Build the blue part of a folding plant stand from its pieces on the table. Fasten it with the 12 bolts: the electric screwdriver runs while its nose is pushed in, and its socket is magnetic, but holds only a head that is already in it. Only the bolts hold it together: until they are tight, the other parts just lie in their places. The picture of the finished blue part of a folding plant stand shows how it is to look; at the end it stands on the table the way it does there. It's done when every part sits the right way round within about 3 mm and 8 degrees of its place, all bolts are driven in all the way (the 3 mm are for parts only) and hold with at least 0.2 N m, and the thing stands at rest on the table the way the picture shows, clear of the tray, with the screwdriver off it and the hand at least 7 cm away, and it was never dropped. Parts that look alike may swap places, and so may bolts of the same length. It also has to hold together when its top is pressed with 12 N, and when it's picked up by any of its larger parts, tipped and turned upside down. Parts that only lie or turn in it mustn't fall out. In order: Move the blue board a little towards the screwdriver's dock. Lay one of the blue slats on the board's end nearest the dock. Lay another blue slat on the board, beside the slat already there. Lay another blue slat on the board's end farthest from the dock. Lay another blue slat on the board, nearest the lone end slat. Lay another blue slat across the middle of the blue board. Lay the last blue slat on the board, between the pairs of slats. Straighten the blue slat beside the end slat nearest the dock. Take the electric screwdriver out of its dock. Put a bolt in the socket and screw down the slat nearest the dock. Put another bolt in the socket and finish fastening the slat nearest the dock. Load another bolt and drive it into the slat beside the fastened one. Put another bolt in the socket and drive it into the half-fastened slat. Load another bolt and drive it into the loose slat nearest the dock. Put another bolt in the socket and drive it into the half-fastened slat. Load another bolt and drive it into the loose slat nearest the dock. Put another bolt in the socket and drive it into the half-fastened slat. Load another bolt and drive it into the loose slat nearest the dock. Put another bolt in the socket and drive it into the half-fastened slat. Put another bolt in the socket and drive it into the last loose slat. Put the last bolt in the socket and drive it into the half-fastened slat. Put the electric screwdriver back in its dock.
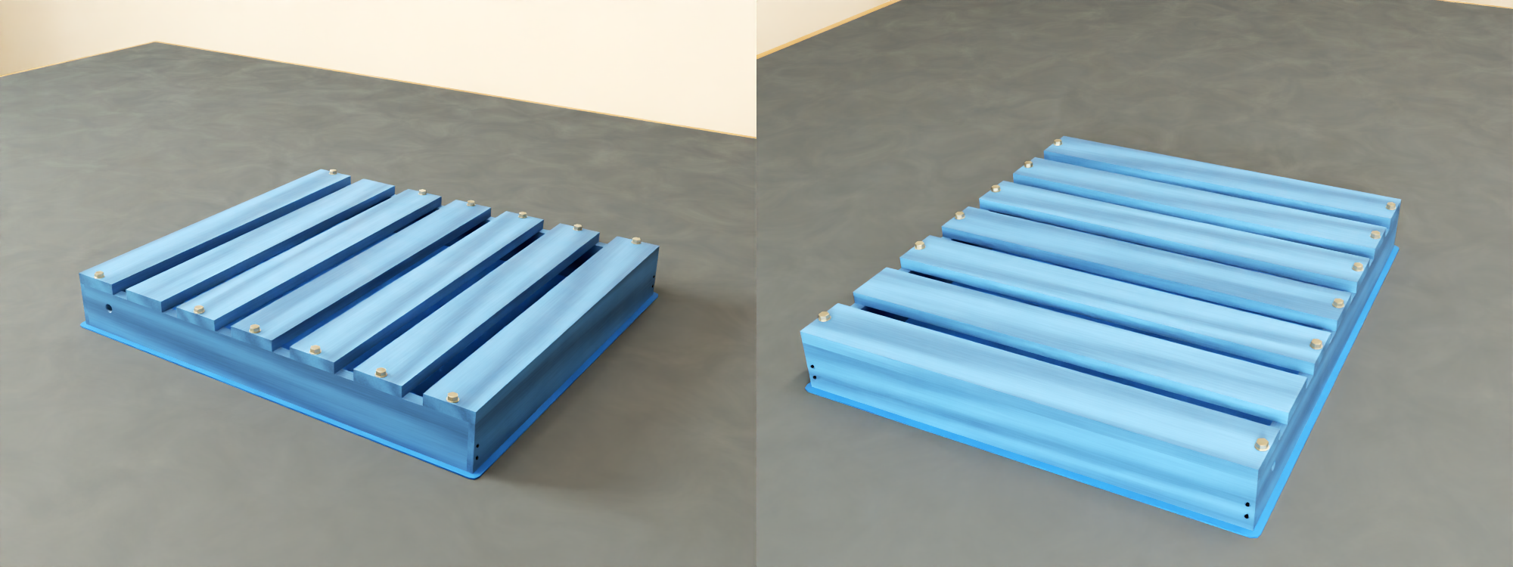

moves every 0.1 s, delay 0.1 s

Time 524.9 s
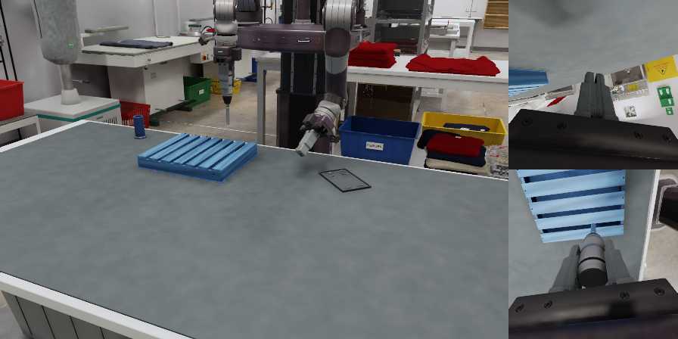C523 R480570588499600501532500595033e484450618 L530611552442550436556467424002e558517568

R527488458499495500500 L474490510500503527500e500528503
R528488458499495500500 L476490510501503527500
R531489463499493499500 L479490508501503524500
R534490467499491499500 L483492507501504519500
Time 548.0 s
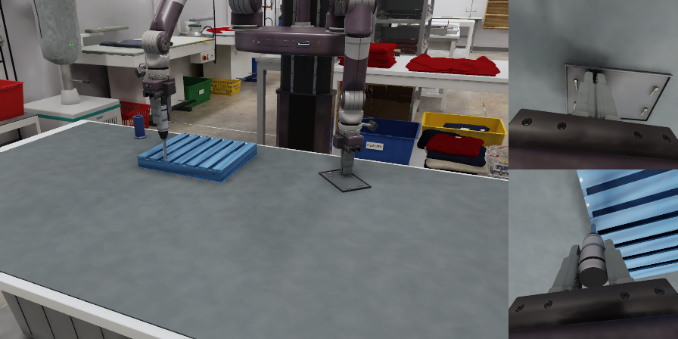C523 R428591566499600500548500588033e453486610 L570631557501600500526500403004e570504561

L497499500
L498499500
R500503501 L499498500
L500497500
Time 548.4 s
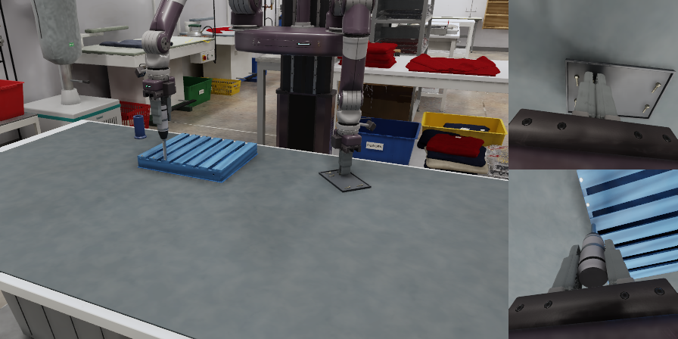C523 R428591566499600500548500588033e453486610 L569631557500600500526500403004e569504561

R500503502 L500496501
L499496500500500500507
R500503502 L495495499
L491495498
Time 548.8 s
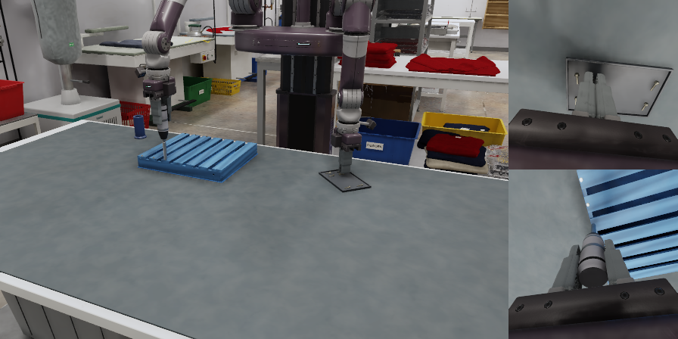C523 R428592566499600500548500588033e453486610 L568629556500600500526500403011e569502562

L489496498
R499503502 L489496498
L491497498
R500503502 L494498499
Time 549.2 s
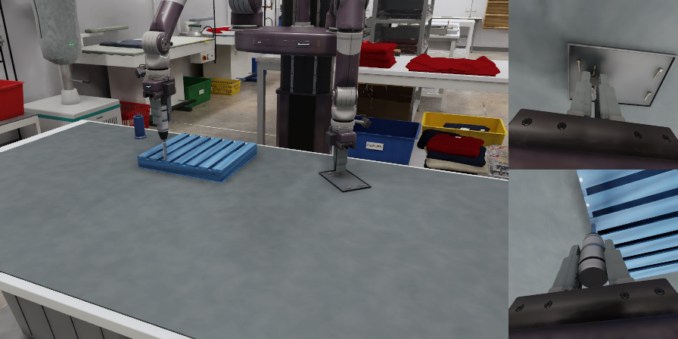C523 R428592566499600500548500588033e453486610 L564628555500600500526500403011e565501562

hold
R500503501
hold
R500504502
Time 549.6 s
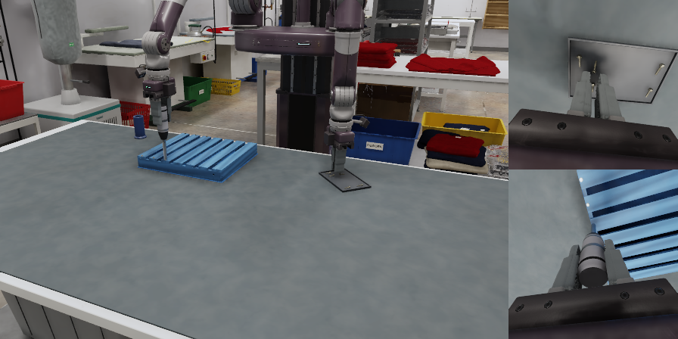C523 R428592566499600500548500588033e453486610 L563628555500600500526500403011e564501562

hold
hold
hold
hold
